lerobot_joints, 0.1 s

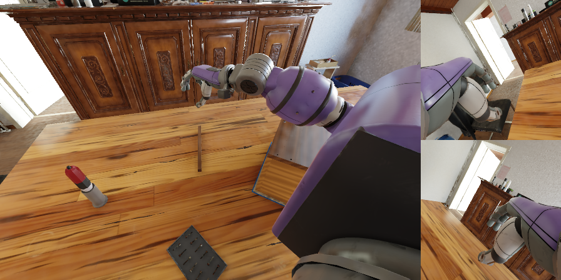R joints 25 69 10 121 48 -44 33, 541 -351 300, 52 12 -85, 85 1 53, 54, tips 15 12 125, 24 81 125, 7 81 126, -10 40 66. L joints 20 77 10 121 47 -39 43, 539 351 303, 51 -13 -85, -86 0 -52, 39, tips 15 -20 124, 24 -74 125, 6 -74 125, -10 -40 66. Torso joints 430. Base. Head -43 43. Camera 147 -57 558, 53 -50 -68, -69 -73 0
{"right_j1.pos": 25.0, "right_j2.pos": 68.8, "right_j3.pos": 10.5, "right_j4.pos": 120.5, "right_j5.pos": 48.3, "right_j6.pos": -44.2, "right_j7.pos": 33.5, "right_grip.pos": 56, "right_thumb_x.pos": 15.0, "right_thumb_y.pos": 11.9, "right_thumb_z.pos": 124.6, "right_index_x.pos": 23.7, "right_index_y.pos": 81.3, "right_index_z.pos": 125.2, "right_middle_x.pos": 6.6, "right_middle_y.pos": 81.0, "right_middle_z.pos": 125.6, "right_ring_x.pos": -9.8, "right_ring_y.pos": 39.9, "right_ring_z.pos": 66.0, "left_j1.pos": 20.1, "left_j2.pos": 77.0, "left_j3.pos": 10.5, "left_j4.pos": 120.9, "left_j5.pos": 46.8, "left_j6.pos": -38.9, "left_j7.pos": 43.1, "left_grip.pos": 41, "left_thumb_x.pos": 14.8, "left_thumb_y.pos": -19.6, "left_thumb_z.pos": 124.2, "left_index_x.pos": 23.8, "left_index_y.pos": -73.8, "left_index_z.pos": 125.3, "left_middle_x.pos": 6.1, "left_middle_y.pos": -73.9, "left_middle_z.pos": 125.3, "left_ring_x.pos": -9.8, "left_ring_y.pos": -40.4, "left_ring_z.pos": 66.4, "t1.pos": 430.2, "forward.pos": 0.0, "left.pos": 0.0, "turn_left.pos": 0.0, "pan.pos": -43.5, "tilt.pos": 42.9}

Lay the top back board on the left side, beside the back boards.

{"right_j1.pos": 22.6, "right_j2.pos": 67.7, "right_j3.pos": 9.6, "right_j4.pos": 117.8, "right_j5.pos": 46.8, "right_j6.pos": -38.5, "right_j7.pos": 28.6, "right_grip.pos": 48, "right_thumb_x.pos": 14.9, "right_thumb_y.pos": 17.1, "right_thumb_z.pos": 124.6, "right_index_x.pos": 23.7, "right_index_y.pos": 76.5, "right_index_z.pos": 125.1, "right_middle_x.pos": 6.6, "right_middle_y.pos": 76.1, "right_middle_z.pos": 125.6, "right_ring_x.pos": -9.9, "right_ring_y.pos": 39.9, "right_ring_z.pos": 66.1, "left_j1.pos": 20.1, "left_j2.pos": 77.0, "left_j3.pos": 10.5, "left_j4.pos": 120.9, "left_j5.pos": 46.9, "left_j6.pos": -38.9, "left_j7.pos": 43.1, "left_grip.pos": 41, "left_thumb_x.pos": 15.2, "left_thumb_y.pos": -19.2, "left_thumb_z.pos": 124.7, "left_index_x.pos": 23.3, "left_index_y.pos": -73.6, "left_index_z.pos": 126.0, "left_middle_x.pos": 6.1, "left_middle_y.pos": -73.6, "left_middle_z.pos": 125.3, "left_ring_x.pos": -9.8, "left_ring_y.pos": -40.4, "left_ring_z.pos": 66.4, "t1.pos": 430.2, "forward.pos": 0.0, "left.pos": -0.2, "turn_left.pos": 0.0, "pan.pos": -43.5, "tilt.pos": 42.9}
